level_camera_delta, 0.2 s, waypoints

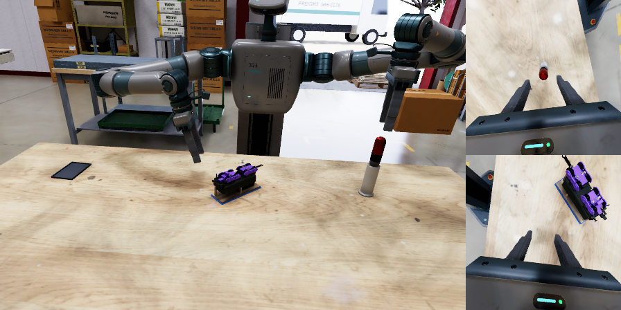R -105 447 916, 28 96 -2, -6 0 -100, 60. L 468 275 823, 0 100 0, 30 1 95, 70. Base. Camera 527, 2 44 90, 100 -4 0

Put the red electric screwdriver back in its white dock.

done
